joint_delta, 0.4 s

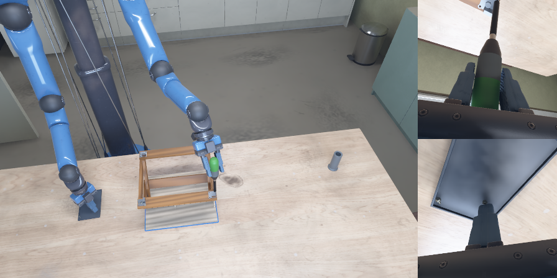R joints 7 10 59 9 -56 -35, 518 -237 784, 24 11 -96, -41 91 0, 0. L joints 2 40 63 5 -62 -8, 802 228 1101, 65 -5 -76, 9 100 1, 38. Torso joints 832. Base. Camera 1428 -93 2051, -60 29 -74, 46 89 -3

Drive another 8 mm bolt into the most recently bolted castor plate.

R496502511498488507511 L500500500500499500491 B500500500
